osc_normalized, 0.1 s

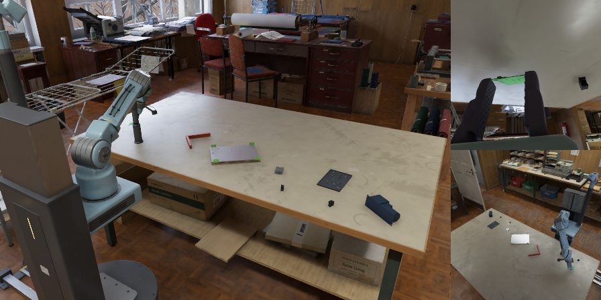R 615 340 814, -18 26 -95, -82 -57 0, 35. Base. Camera -699 -1091 1543, 76 48 -44, 53 -85 -2

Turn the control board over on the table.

[-0.026, 0.027, 0.009, -0.088, -0.061, -0.002, 0.13, 0.000, 0.000, 0.000]
